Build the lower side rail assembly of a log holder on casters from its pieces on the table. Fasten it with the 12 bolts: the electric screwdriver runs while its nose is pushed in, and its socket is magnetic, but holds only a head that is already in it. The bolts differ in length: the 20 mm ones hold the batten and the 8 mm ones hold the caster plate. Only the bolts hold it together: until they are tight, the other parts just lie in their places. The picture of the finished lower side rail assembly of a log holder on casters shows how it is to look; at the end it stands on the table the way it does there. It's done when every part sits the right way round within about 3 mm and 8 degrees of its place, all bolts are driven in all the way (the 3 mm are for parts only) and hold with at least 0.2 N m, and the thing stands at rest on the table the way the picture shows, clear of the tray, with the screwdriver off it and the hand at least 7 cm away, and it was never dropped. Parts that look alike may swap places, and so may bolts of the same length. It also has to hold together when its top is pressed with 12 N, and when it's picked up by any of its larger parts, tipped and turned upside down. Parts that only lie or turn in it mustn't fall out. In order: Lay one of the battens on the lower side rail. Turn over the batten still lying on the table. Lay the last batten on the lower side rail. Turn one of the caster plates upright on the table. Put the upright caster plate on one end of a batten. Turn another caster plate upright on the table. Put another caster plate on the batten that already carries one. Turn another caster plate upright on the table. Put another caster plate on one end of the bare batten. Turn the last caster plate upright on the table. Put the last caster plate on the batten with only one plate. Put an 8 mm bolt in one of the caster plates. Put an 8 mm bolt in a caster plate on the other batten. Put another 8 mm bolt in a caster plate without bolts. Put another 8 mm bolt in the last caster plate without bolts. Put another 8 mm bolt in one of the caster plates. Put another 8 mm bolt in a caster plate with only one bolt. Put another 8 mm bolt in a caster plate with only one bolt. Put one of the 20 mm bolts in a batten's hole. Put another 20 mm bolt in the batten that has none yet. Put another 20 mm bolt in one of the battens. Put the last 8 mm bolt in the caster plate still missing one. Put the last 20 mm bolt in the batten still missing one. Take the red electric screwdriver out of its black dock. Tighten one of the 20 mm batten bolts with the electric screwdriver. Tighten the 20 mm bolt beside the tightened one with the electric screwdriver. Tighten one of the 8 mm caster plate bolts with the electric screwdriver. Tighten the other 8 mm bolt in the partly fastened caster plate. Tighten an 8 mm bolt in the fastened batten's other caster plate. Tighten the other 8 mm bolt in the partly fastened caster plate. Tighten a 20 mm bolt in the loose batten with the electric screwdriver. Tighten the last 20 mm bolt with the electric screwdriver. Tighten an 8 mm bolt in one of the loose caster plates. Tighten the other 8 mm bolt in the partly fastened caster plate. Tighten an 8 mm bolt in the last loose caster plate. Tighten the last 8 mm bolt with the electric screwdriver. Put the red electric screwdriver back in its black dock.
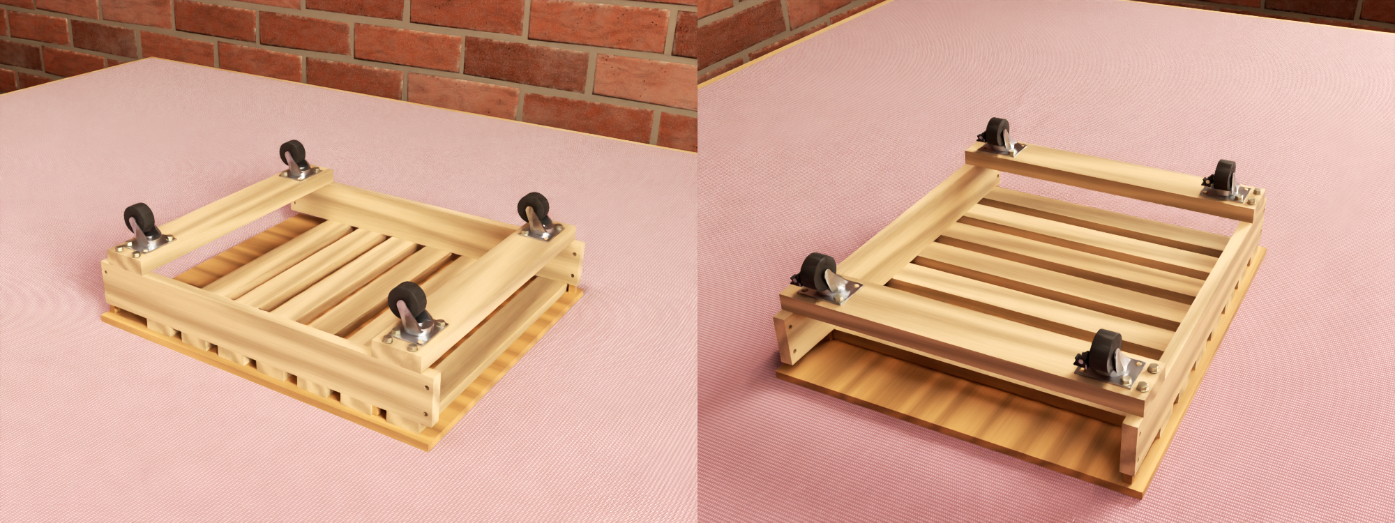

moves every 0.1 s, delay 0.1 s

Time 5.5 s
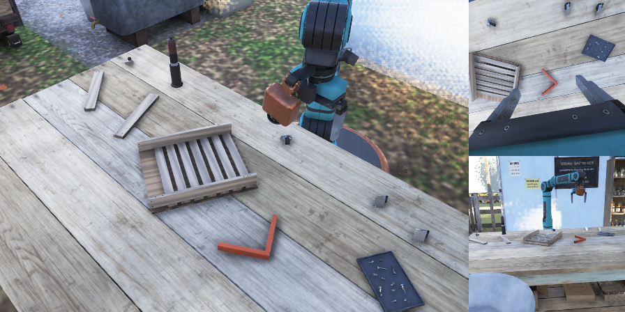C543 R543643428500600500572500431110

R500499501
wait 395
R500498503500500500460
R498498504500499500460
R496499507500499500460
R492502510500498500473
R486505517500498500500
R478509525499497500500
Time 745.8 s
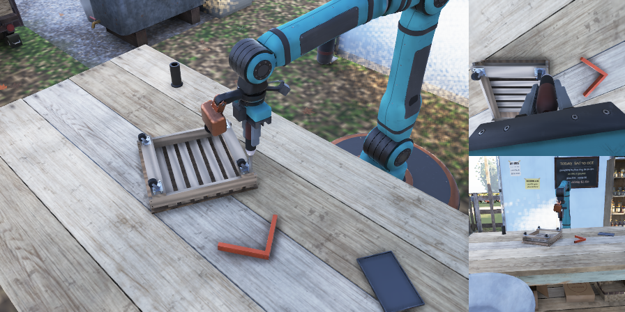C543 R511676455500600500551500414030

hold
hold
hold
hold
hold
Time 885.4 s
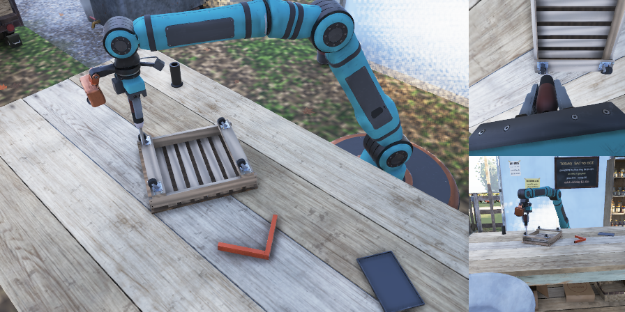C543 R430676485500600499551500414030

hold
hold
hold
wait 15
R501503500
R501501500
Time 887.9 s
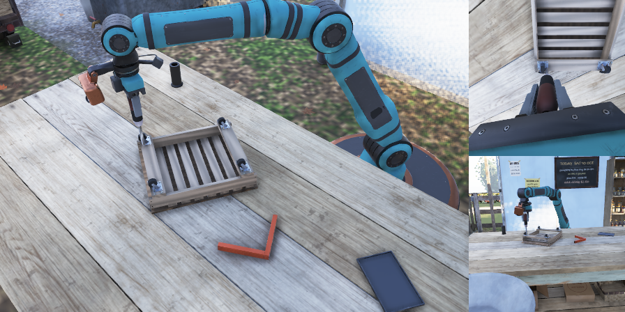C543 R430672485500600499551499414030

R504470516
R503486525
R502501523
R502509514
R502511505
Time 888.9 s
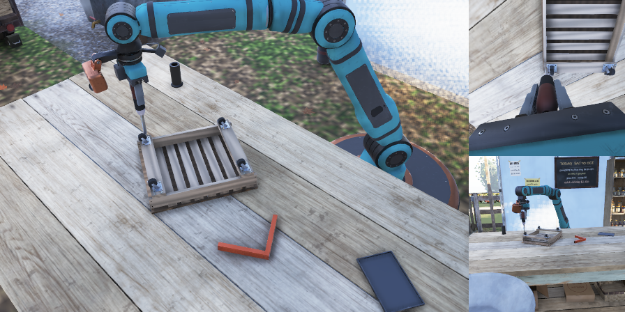C543 R431671494500600499551500414030

hold
hold
R502498500
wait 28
R503499500
R504500500
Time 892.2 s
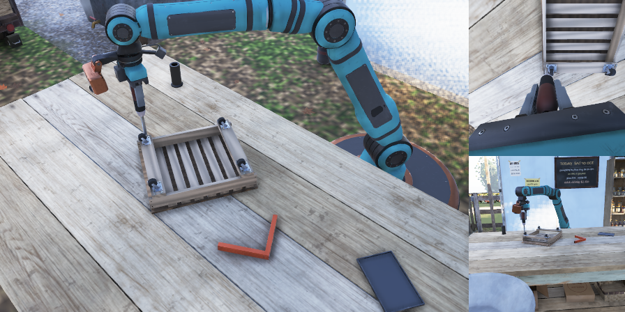C543 R431671493500600499551500414030

R506501500
R505500500
R505500500
hold
R503500500
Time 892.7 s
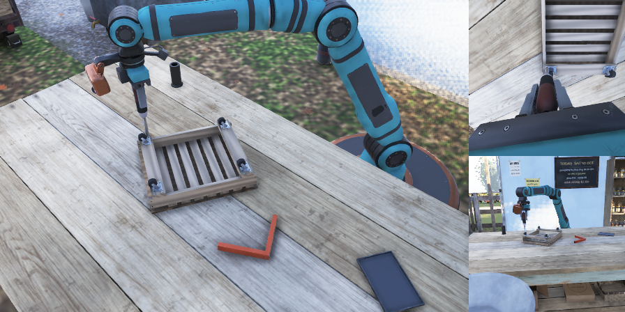C543 R433673493500600499551500414030

hold
R501500499
R501499499
R501500500
hold
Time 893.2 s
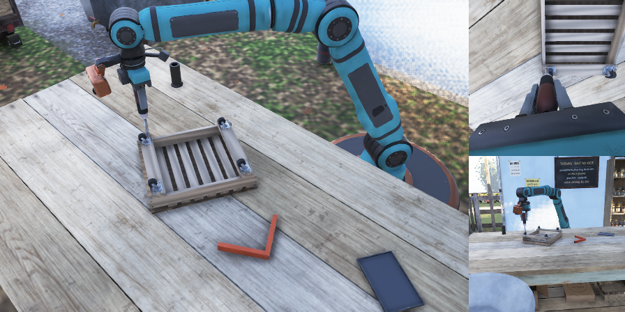C543 R433673493500600499551500414030

hold
R501500500
hold
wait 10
R502501500
R502502500
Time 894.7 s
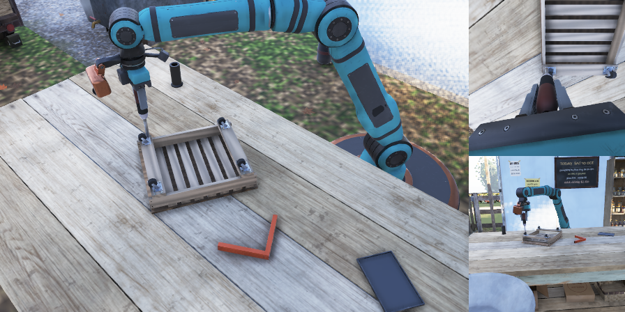C543 R433674493500600499551500414030

hold
R501502500
R501502500
R501503500
hold
hold
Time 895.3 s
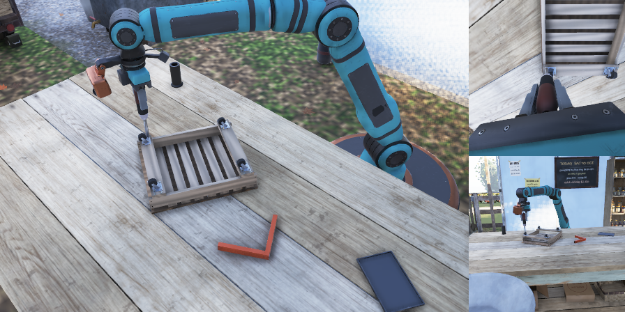C543 R433674493499600500551500414030

hold
R501503500
hold
hold
hold
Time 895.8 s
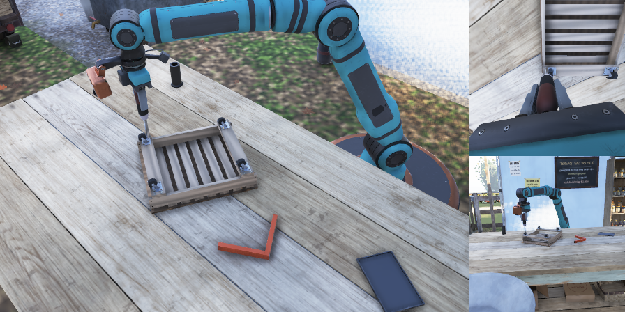C543 R433675493500600499551500414030

R501502500
R501503500
hold
hold
hold
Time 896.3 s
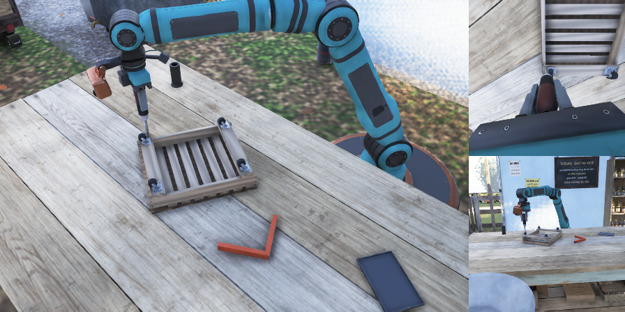C543 R433675493500600499551500414030

R501503500
hold
hold
hold
R502503500
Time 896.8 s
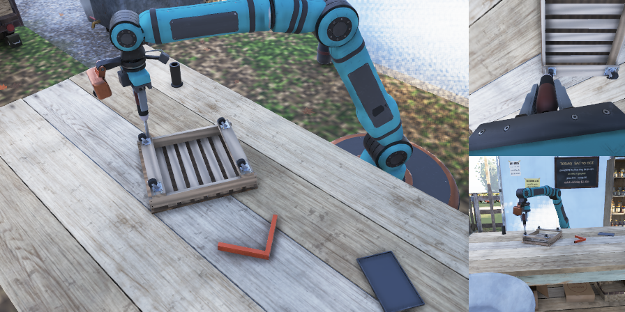C543 R433675493500600499551500414030

hold
hold
hold
hold
R501503500
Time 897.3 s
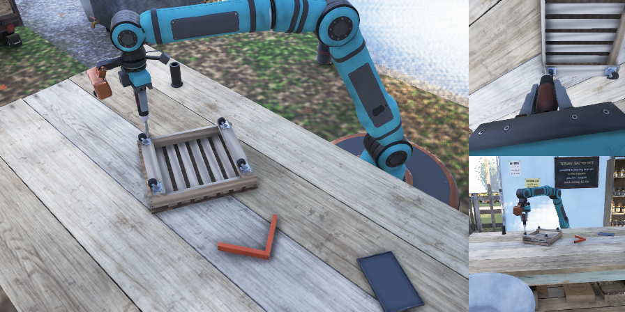C543 R433675493499600499551500414030

hold
hold
hold
hold
R501503500
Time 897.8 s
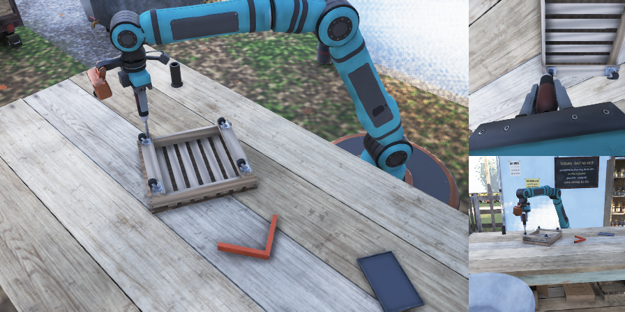C543 R433676493500600499551500414030

hold
hold
hold
hold
hold
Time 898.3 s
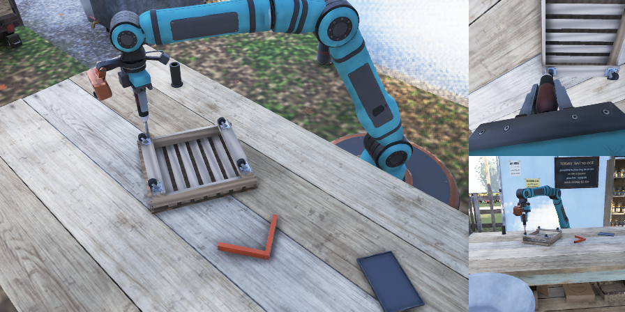C543 R433676493500600499551500414030

hold
hold
hold
hold
hold
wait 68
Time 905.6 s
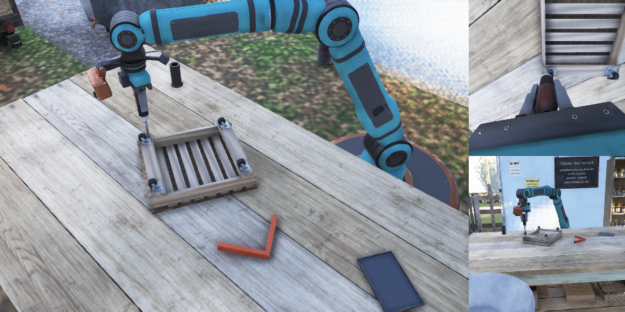C543 R433676493500600499551500414030

hold
hold
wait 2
R501500500
R501498500
R501493500
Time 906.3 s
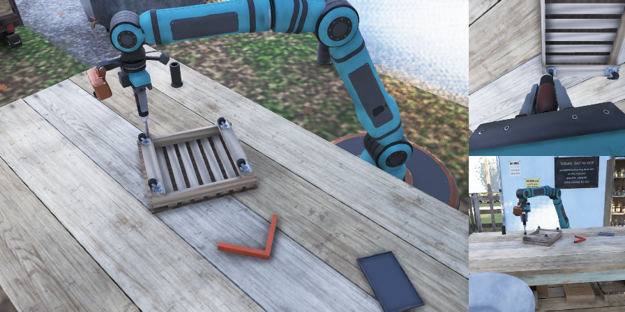C543 R433675493500600499551500414030

R501487501
R501476504
R502463510
R504457522
R504458534
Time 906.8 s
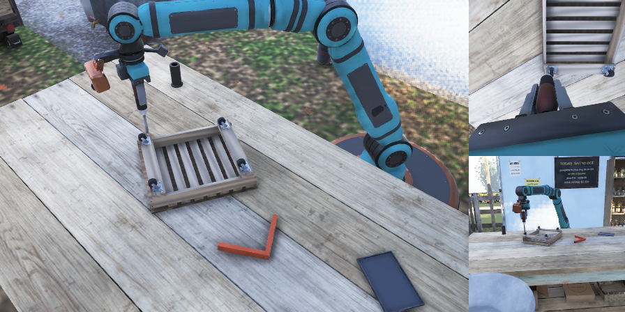C543 R433667495500600499551500414030

R506465546
R507474554
R507484558
R507491560
R507495560
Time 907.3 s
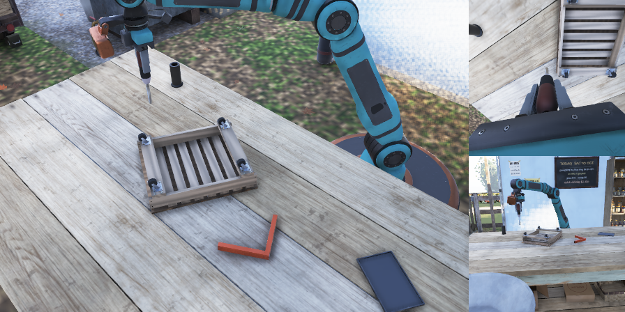C543 R435655518500600499551499414030

R507496560
R507497560
R506498560
R506499560
R506498560
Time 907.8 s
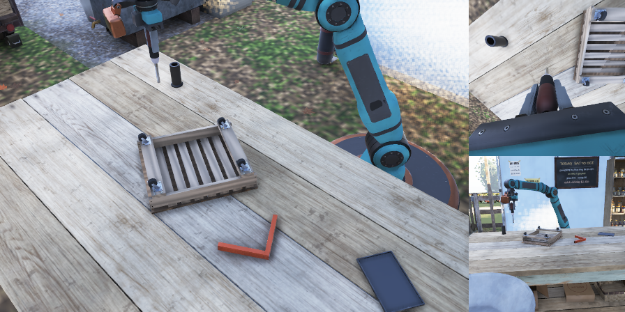C543 R438654545500600499551499414030

R507498561
R507499562
R507501561
R506505559
R506510553
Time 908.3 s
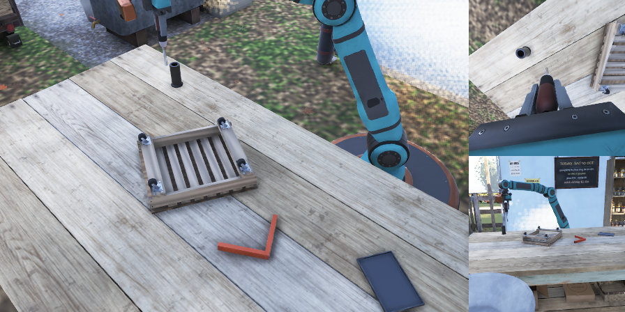C543 R440655574500600499551499414030

R505514546
R504515536
R503514527
R503512518
R503509512
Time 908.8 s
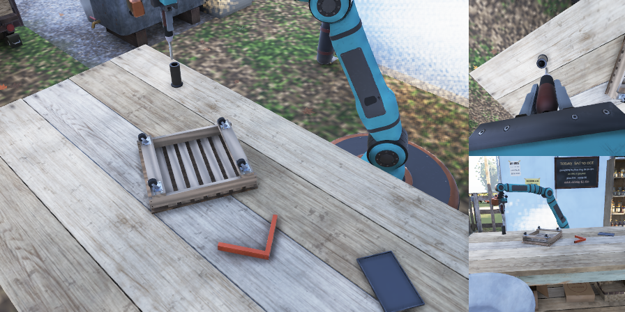C543 R442662592500600499551499414030

R503506507
R502504504
R502502502
hold
hold
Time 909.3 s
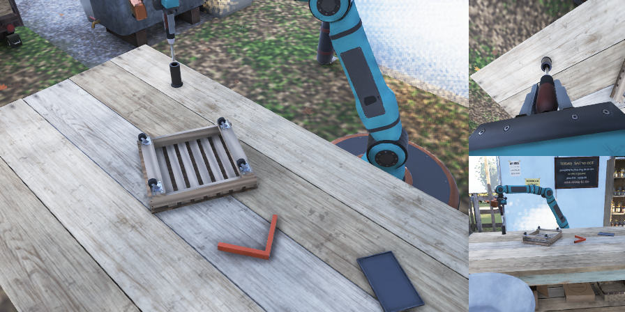C543 R442666594500600499551499414030

hold
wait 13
R501503500
R501512501
R501523501
R502530501
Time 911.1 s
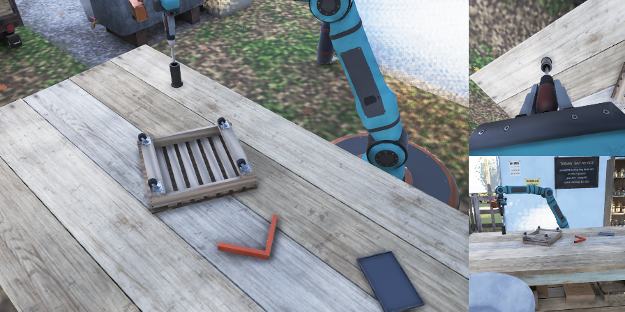C543 R442669595500600499551500414030

R502532500
R502528500
R501522500
R501518500
R502514500
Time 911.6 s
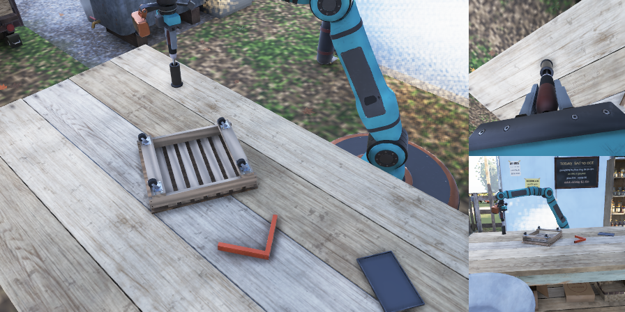C543 R442683595500600499551499414030

R502511500
R502508500
R501507500
R501505500
R501504500
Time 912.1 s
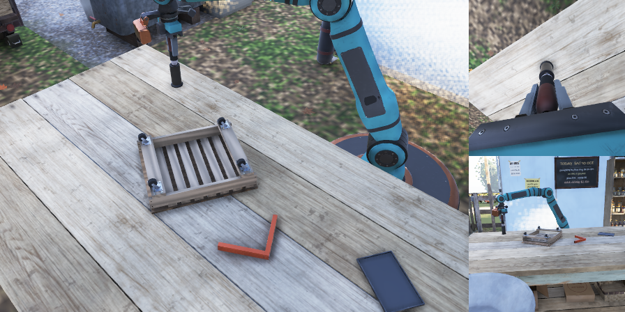C543 R442688595500600499551499414030

R501502500
R501501500
R501501500
hold
hold
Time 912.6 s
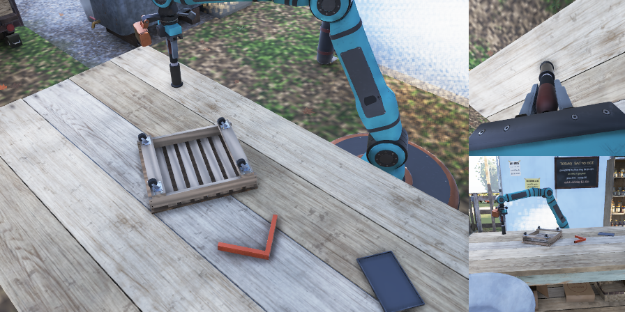C543 R442690595500600499551499414030

R501499500
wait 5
R501500500500500500522
hold
hold
R502498500
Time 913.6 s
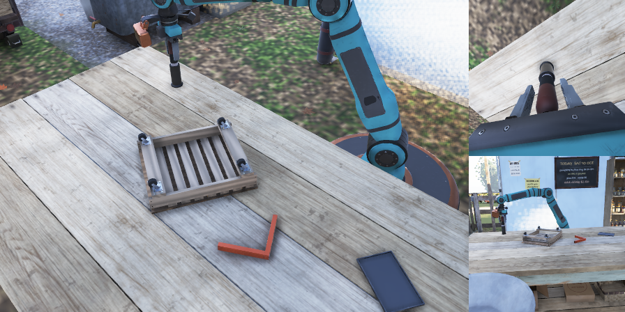C543 R442691595500600499551499414052

R502497500
R502493500
R501488500
R501477500
R501467501
R501459501
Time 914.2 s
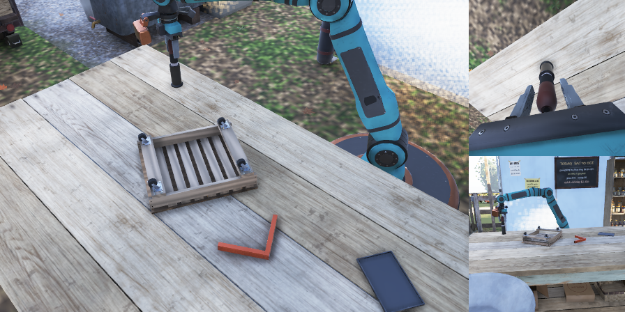C543 R442686595500600499551499414052

R501457500
R501462500
R502468500
R502476500
R501481500
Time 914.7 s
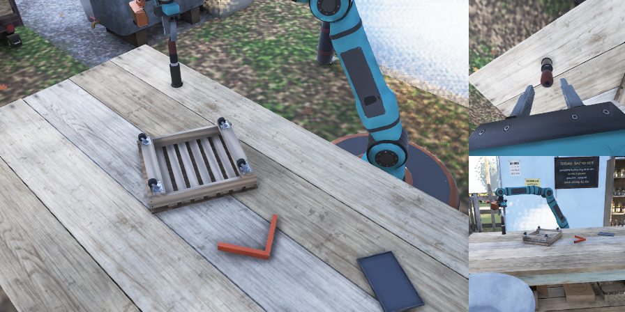C543 R442669595500600499551499414052

R501488499
hold
hold
hold
hold
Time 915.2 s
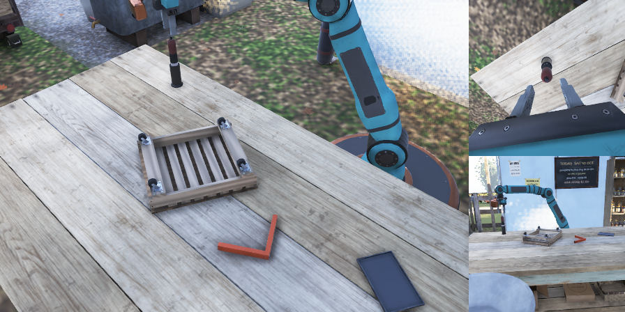C543 R442665595500600499551499414052

hold
hold
hold
hold
hold
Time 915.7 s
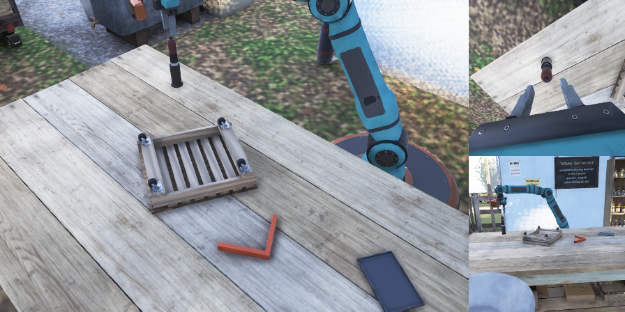C543 R442665595500600499551499414052

hold
hold
hold
hold
hold
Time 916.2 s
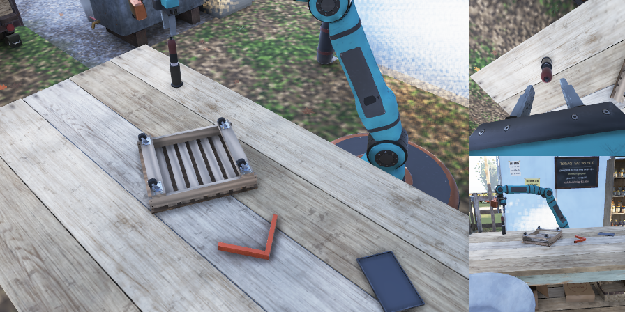C543 R442665595500600499551499414052

done
